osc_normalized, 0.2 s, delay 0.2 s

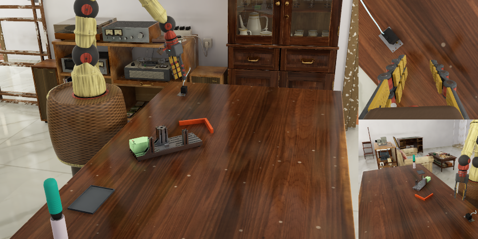R 429 256 143, 15 15 -98, 80 -60 3, 46. Base. Camera 1073 -1803 809, -28 88 -39, 96 29 -4

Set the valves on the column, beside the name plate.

[-0.029, 0.168, -0.030, -0.108, 0.062, 0.344, 0.30, 0.000, 0.000, 0.000]
